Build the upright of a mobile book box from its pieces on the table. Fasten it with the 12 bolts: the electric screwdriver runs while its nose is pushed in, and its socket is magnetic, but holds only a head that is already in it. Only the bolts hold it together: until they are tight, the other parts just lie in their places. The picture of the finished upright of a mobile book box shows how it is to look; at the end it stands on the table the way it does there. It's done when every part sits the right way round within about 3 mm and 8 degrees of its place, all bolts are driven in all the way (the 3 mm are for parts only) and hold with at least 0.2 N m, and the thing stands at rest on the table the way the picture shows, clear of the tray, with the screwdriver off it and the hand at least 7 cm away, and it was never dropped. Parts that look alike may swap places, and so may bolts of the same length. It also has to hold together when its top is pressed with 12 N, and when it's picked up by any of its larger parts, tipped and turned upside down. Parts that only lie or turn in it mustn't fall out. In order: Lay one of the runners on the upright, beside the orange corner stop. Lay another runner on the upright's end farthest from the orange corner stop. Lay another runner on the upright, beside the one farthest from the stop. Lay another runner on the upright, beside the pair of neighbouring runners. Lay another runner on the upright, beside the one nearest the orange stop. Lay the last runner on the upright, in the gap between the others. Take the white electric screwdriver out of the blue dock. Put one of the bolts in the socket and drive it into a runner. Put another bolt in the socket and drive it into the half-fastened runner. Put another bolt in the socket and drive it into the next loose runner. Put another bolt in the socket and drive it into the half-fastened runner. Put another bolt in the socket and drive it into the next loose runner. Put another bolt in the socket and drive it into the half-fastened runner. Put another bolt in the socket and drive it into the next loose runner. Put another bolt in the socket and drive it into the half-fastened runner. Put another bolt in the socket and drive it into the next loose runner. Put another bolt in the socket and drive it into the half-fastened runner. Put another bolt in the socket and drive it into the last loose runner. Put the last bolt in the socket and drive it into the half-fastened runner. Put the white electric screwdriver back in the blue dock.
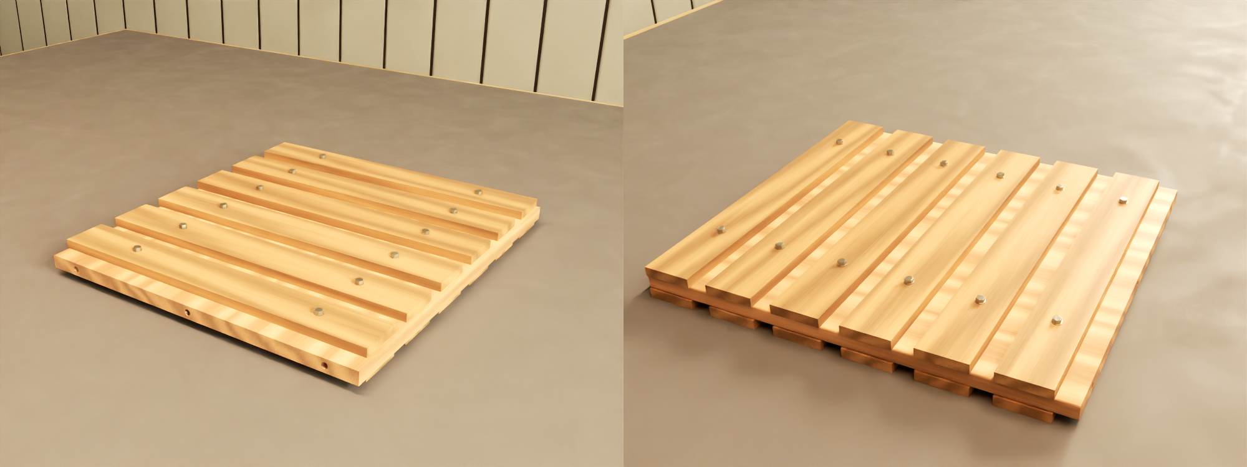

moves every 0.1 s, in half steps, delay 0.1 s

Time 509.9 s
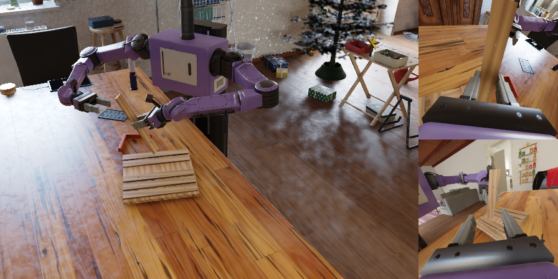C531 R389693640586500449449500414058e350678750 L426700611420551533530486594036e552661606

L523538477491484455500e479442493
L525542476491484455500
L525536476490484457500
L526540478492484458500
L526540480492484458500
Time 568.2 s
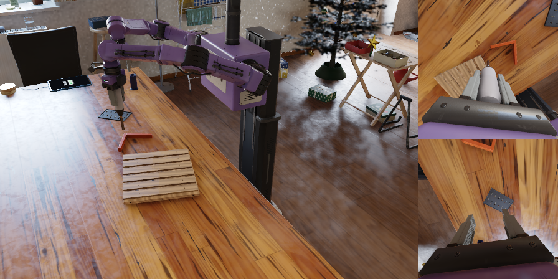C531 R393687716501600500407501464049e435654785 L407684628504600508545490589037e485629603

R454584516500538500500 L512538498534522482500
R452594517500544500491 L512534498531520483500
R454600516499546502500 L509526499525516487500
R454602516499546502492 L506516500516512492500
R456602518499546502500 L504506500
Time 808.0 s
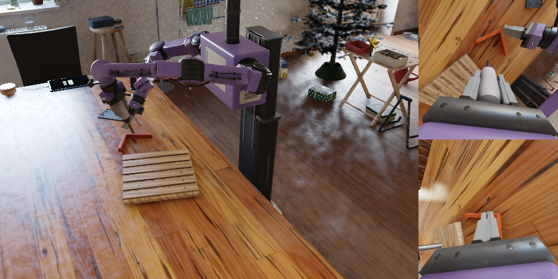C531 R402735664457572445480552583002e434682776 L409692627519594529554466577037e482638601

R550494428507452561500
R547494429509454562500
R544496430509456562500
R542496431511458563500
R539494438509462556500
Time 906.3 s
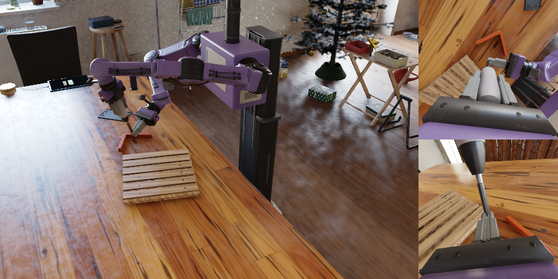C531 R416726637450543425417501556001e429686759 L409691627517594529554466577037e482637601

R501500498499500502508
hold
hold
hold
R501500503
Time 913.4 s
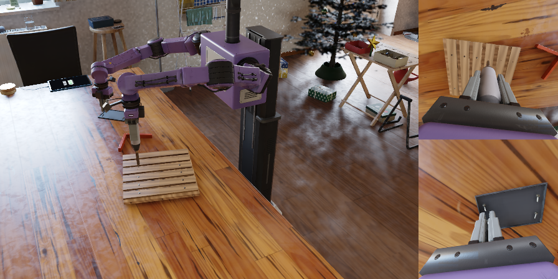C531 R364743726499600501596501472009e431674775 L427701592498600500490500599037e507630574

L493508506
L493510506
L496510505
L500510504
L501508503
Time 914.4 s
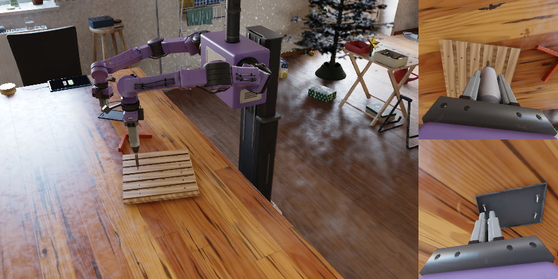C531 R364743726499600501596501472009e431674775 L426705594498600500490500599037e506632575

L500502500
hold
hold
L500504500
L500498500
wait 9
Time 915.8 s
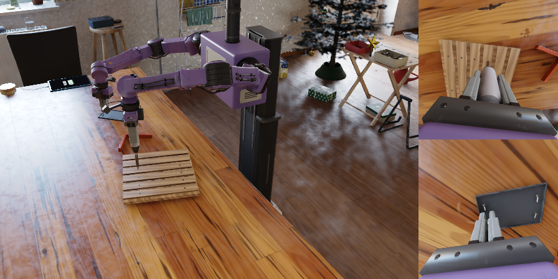C531 R364743726499600501596501472009e431674775 L426705594499600500490500599037e506632575

L501498498
L502496496
L502496494
L502498494
L503498499
hold
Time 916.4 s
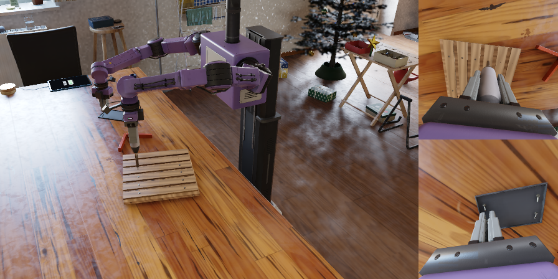C531 R364743726499600501596501472009e431674775 L426705593498600500490500599037e506632575

L500498504
hold
L499498502
L499500497
L501500498
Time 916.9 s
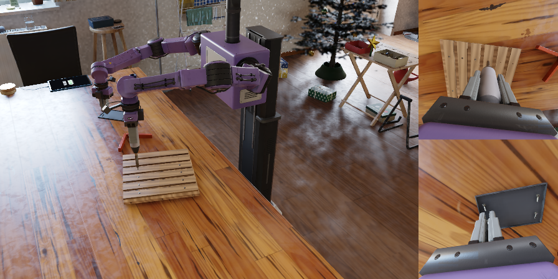C531 R364743726499600501596501472009e431674775 L426705593498600500490500599037e506632575

L504500500
L504500502
L502504501
L501508503
L502510501
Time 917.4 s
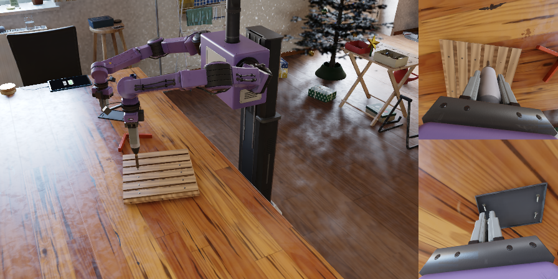C531 R364743726499600501596501472009e431674775 L426706593498600500490500599037e506632575

L502508501
hold
hold
hold
hold
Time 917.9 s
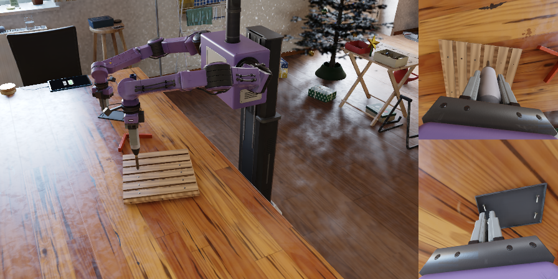C531 R364743726499600501596501472009e431674775 L426707593498600500490500599037e506633574

L500498500
hold
hold
hold
hold
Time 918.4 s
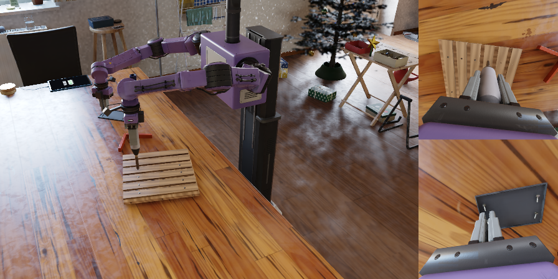C531 R364743726499600501596501472009e431674775 L426707593498600500490500599037e506633575

hold
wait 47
R501502503500498500500 L502500501
R501508507500496500500 L502504501
R502512510500494500500 L502508501
R500514511 L502510501
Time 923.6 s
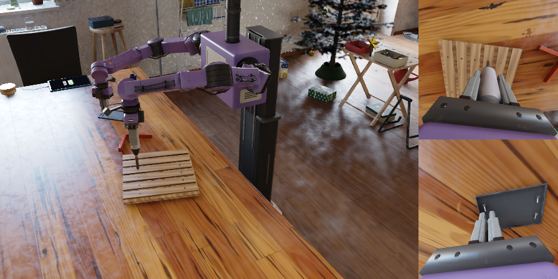C531 R364743727499600501596501474009e432674776 L426707593498600500490500599037e506633574

R500514506500496500500 L501510498
R498512504 L501510498
R500510500 L501510498
R500510500 L502510501
R500508500 L502510501
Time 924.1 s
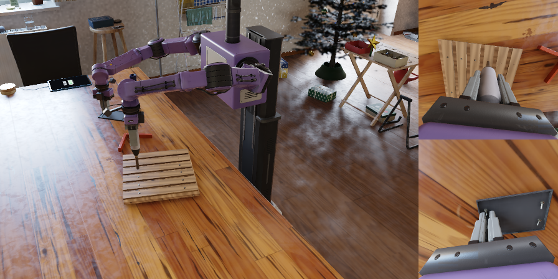C531 R364746728499600501597501476009e432675776 L426708593498600500490500599037e506633574

R500506500
L502510501
hold
hold
R500500500500500500491
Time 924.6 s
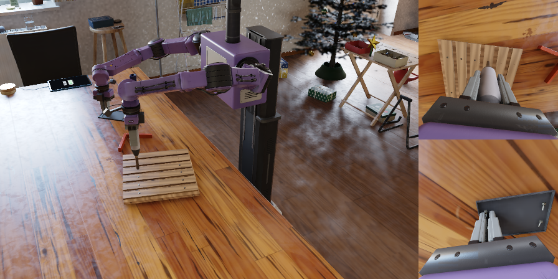C531 R364747728499600501597501476009e432675776 L426708593498600500490500599037e506633574

L499508502
hold
hold
hold
L501508498
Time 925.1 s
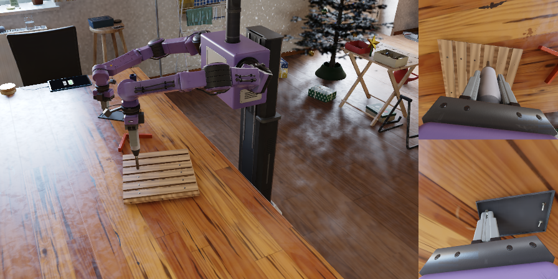C531 R364747728499600501597501476002e432675776 L426708593498600499490501599037e505633575

hold
hold
R499498497 L502508501
R499492497
R499488497
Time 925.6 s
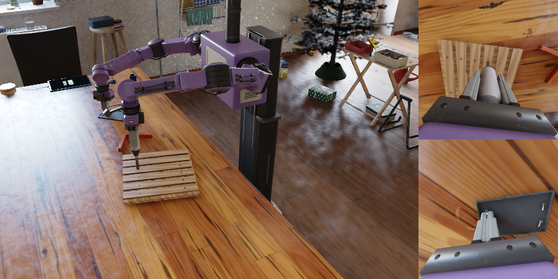C531 R364747728499600501597501476002e432675776 L426708593498600499490500599037e505633574

R498486499 L502508501
R499488502
L500510500
hold
hold
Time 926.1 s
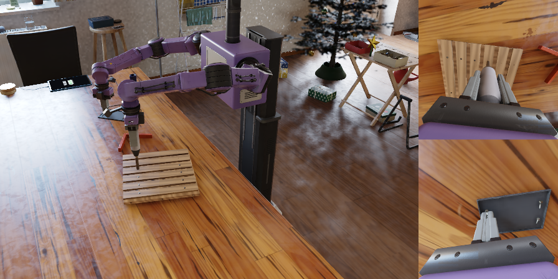C531 R364744728499600501597501476002e432674776 L426709593498600499490500599037e505633575

hold
L500510500
hold
hold
hold
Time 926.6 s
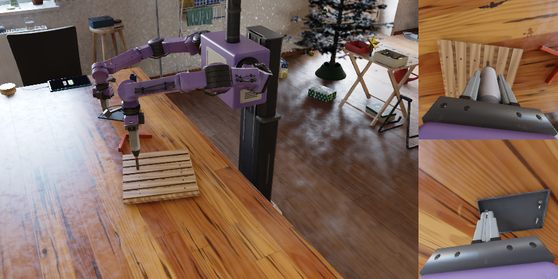C531 R364744728499600501597501476002e432674776 L426709593498600499490500599037e505634575

hold
hold
hold
L502510501
hold
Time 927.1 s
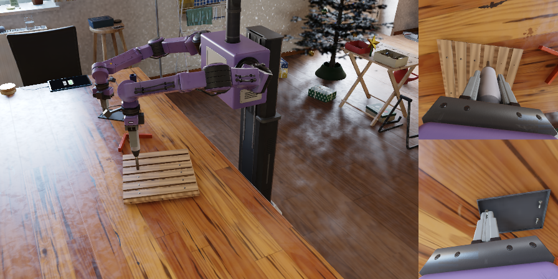C531 R364744728499600501597501476002e432674776 L426709593498600499490500599037e505634575

L501510498
hold
L501508498
hold
hold
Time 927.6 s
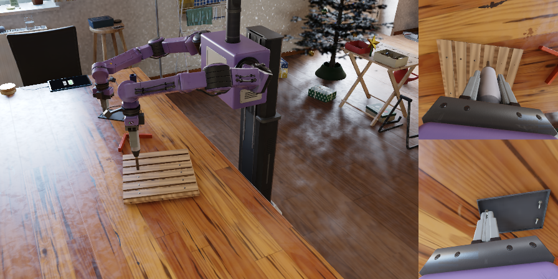C531 R364744728499600501597501476002e432674776 L426709593498600500490500599037e505634574

hold
hold
hold
hold
hold
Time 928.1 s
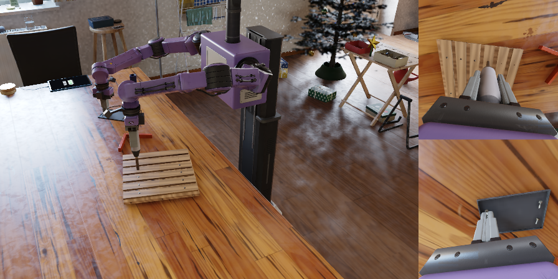C531 R364744728499600501597501476002e432674776 L426709593498600500490500599037e505634574

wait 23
R499498497
R499486497 L500496500
R502472494499496502500 L499480502
R513462479497482507500 L495456511503506497500
R525460461493466512500 L488436528508516497500
R537470442490448520500 L475430561517534496500
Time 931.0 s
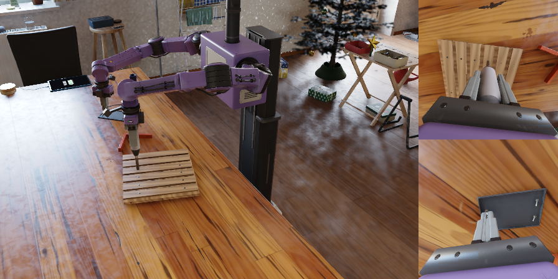C531 R366739725495600499599505485002e433672779 L425704594500600502493498600037e505632576

R542484431486436522500 L461446588526550496500
R545498419485430526500 L452462606531562493500
R545504413485428526500 L446470610534566492500
R545502413486426529500 L449472607531564493500
R549498414489426532500 L455476598528556494500
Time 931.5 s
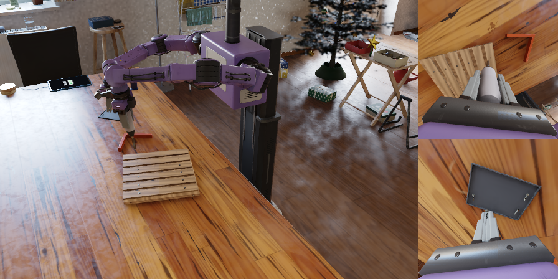C531 R374737709482597485593522529002e436672784 L416695613509598520530478593037e491634588

R550496417490428535500e510512508 L468480578522544498500
R552498418492430536500 L479484556518532499500
R552500416495432539500 L489490532511518500500
R553498414496434542500 L495494513504508500500
R555496415499434545500
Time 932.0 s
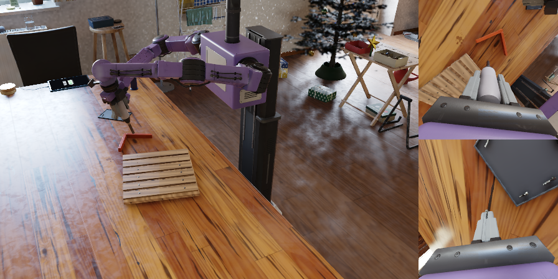C531 R385737691470589466557545569002e437674784 L410692627518594530554465577037e483637599

R557494415500436548500
R554496416501438550500 L502498501
R554496416502440553500e494526478
R553496418504442554500
R553492418505444556500
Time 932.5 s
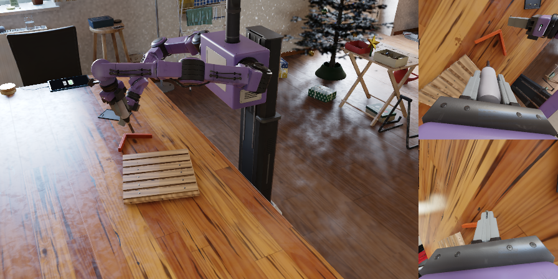C531 R397736672459576450499555584002e436678780 L410692627518594530554465577037e483637599

R551492419507446557500
R549492419508450560500
R550494421511452563500
R551494424510454565500
R552494426511456563500
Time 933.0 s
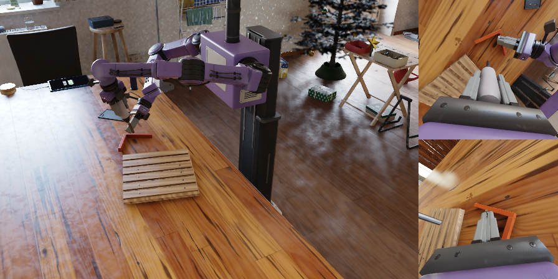C531 R408735655451560436446536576002e432684770 L410692627518594530554466577037e483637599

R551494430510460560500e494534452
R543488438509466551500
R534482445506472542500
R517474459504482528500
R507472473501490513500
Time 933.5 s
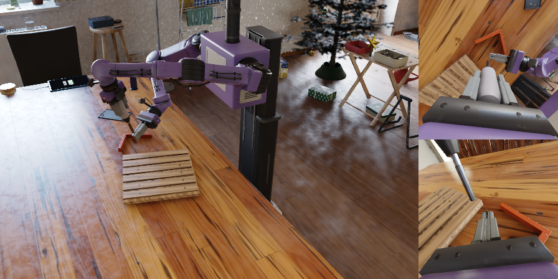C531 R417732641449544426419504558002e431689761 L410692627518594530554465577037e483637599

R501478487500496504500
hold
R500494500
hold
hold
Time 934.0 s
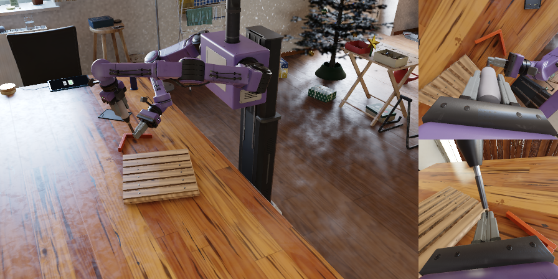C531 R417729638450543425417500556002e430687760 L410692627518594530554465577037e483637599

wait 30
R500496500
R501492498
R500488496
R498486495
R498484495
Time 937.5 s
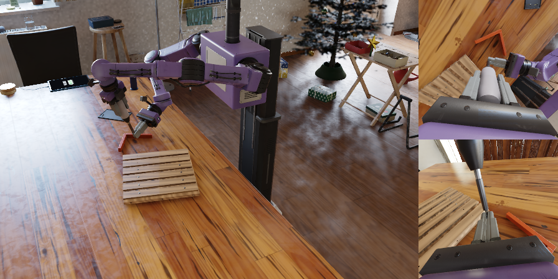C531 R417728638450543425417500556002e429687759 L410692627518594530554466577037e483637599

R498482495
R500480496
R500480494
R500480494
R500482496
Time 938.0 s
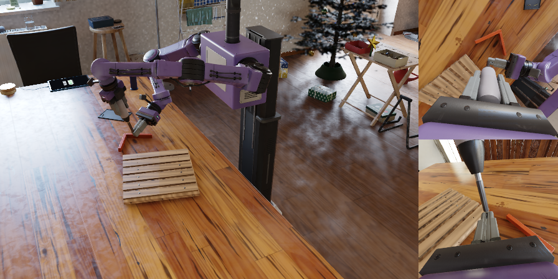C531 R417725637450544426417501556002e428685759 L410691627518594530554465577037e483637600

hold
R499492497
R498494495
hold
R495494496
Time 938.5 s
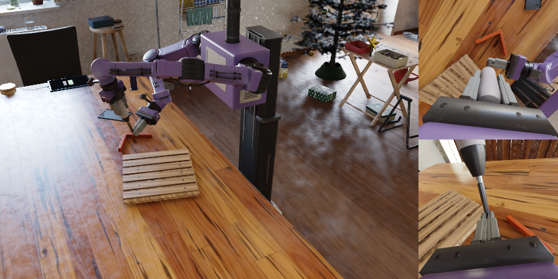C531 R417725637450544426417501556003e428685758 L410691627517594529554466577037e483637600

hold
R497494501
R499500502
R501504503
R501504503
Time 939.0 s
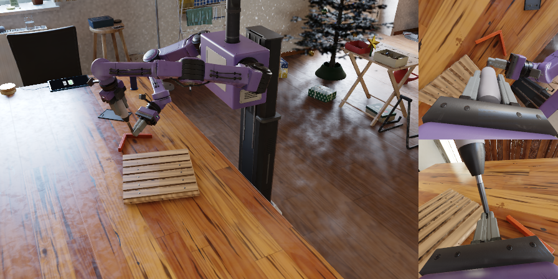C531 R417726637450543425417501556002e428685759 L410691627517594529554466577037e483637599

R501502503
hold
R502500501
hold
hold
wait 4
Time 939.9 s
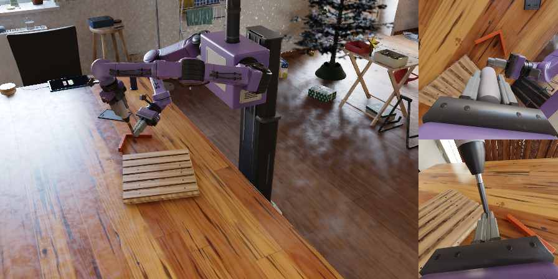C531 R417726637450543425417500556002e429686759 L410692627517594530554466577037e483637599

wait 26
R500500500500500500514
R500500500500500500508
hold
hold
R500500500500500500497
hold
hold
R502500501
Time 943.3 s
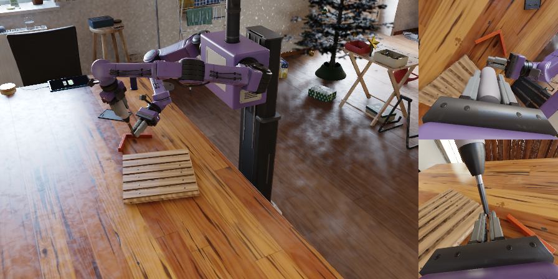C531 R417726637450543425417500556011e429686759 L410692627517594530554466577037e483637599

R504500502 L503496499
R509496510500502500500 L504484495
R512490522499504497500 L509472489498496499500
R512490540495510485500 L534474482493486501500
R503492551491518470503 L567488480486476503500
R490498556488528456500 L595500479483466504500
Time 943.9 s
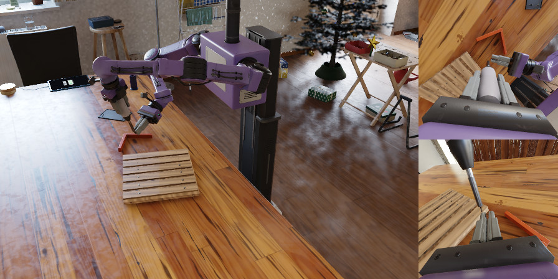C531 R418725643449545427420508560008e430685764 L414689625515595527548469582037e488633593

R478502558486536446500 L613504478482460506500
R473508560484540439500 L620512476481458505500
R472510562483542437500e522490550 L626516474481456505500
R475510561482542438500 L626518472480456502500
R474510558484544439500 L624516472480456502500
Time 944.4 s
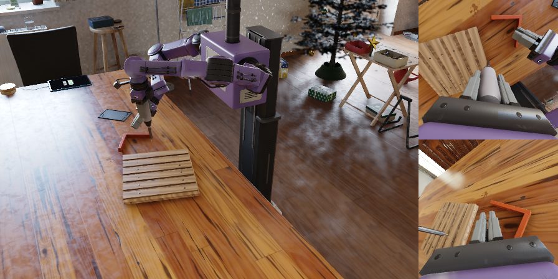C531 R413726656452559435453546575008e434682775 L440692619503599515521485597037e512627573

R472510558485544442500 L622516473480458502500
R470508557487548443500 L614516476481460503500
R468508560486550444500 L595518479484466502500
R470510561488552445500 L573524481487474501500
R469512563490552446500 L545528486491484501500
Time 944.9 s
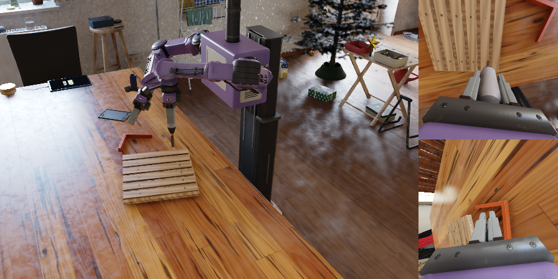C531 R407728669459571444506564577008e438678783 L463697614498600502493498600037e531627565

R469512563492554447500 L522530494496492500500
R468510560493556449500 L507522499498496499500
R471510559494558452500
R472510558494560452500
R474510558495560455500e508498512
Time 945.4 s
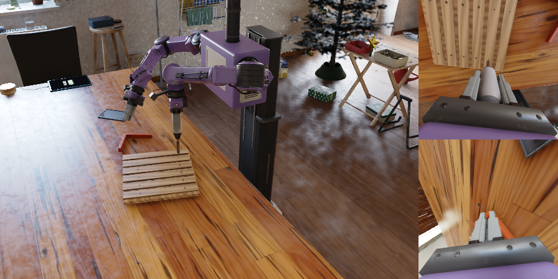C531 R400731682467583455560556558008e440675787 L466701613498600500490500599037e532628565

R472508556497562455500
R473508554500564459500
R472506556502566460500
R472506558503566462500
R474504558502566464500
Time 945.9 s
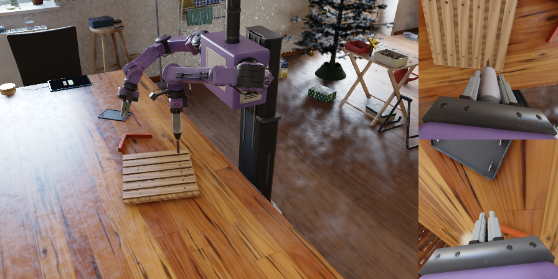C531 R393733695477592469595528514008e441674789 L466701613498600500490500599037e532629565

R474504558504566465500
R474506556506566466500
R474510552505562467500
R480522544504552474500
R484534532504540480500
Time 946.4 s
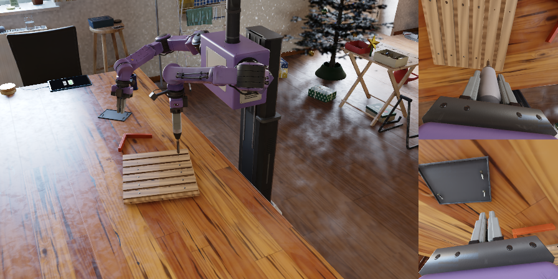C531 R388735706487597480596507472008e440673788 L466701613498600500490500599037e532629565

R493542523503524488500
R496542514
R500530506
R502514501500500500500
hold
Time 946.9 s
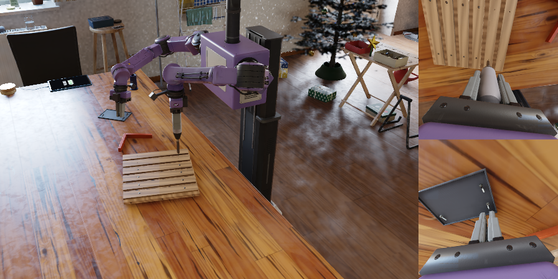C531 R387742709491598482593502462008e440675787 L466701613498600500490500599037e532629565

R500500500
hold
hold
hold
hold
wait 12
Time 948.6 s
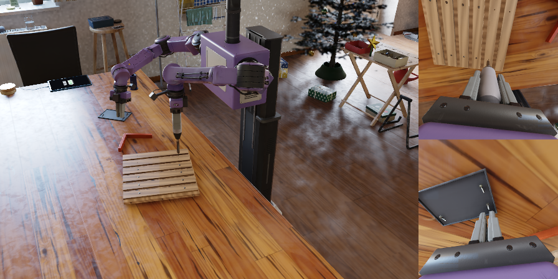C531 R386742709491598482593502462008e440675787 L466701613498600500490500599037e532629565

hold
hold
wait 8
L500498500
L499502502
L497506503
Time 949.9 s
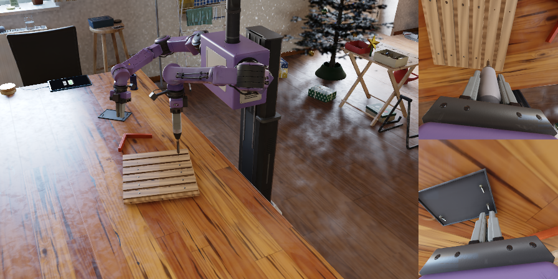C531 R386742709491598482593502462008e440675787 L466701613498600500490500599037e532629565

L497508503
L497510501
L499510502
L502510501
hold
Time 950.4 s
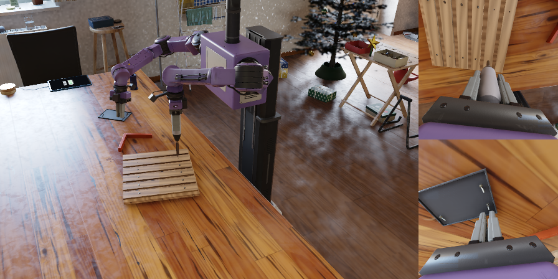C531 R386742709491598482593502462008e440675787 L466704614498600500490500599037e531629565

L503502499
hold
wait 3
L499498502
hold
L499500502
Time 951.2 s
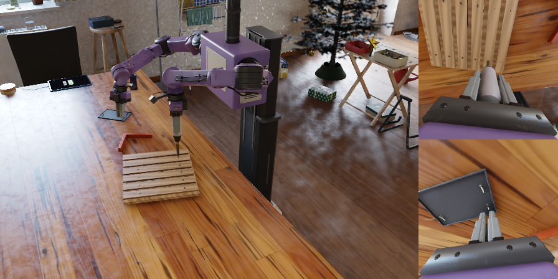C531 R386742709491598482593502462008e440675787 L466705613498600500490500599037e531629565

L502502501
L502504501
L502508501
L502510501
L502510501
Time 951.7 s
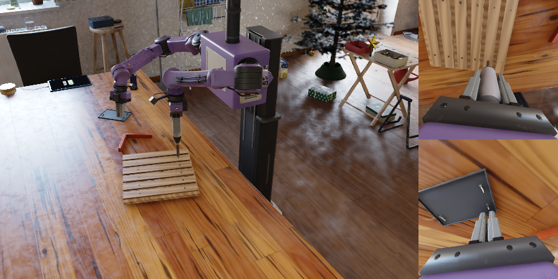C531 R386742709491598482593502462008e440675787 L466706614498600500490500599037e530630564

L502506501
hold
hold
hold
hold
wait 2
